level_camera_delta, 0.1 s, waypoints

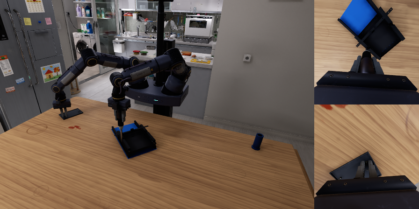R -663 706 1164, 0 100 0, -94 0 -35, 11. L -187 532 854, 0 100 -1, 93 0 -38, 32. Base. Camera 723, 1 46 89, 100 -3 0

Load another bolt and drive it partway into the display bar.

R500500499 L500504501501501500490 B500500500
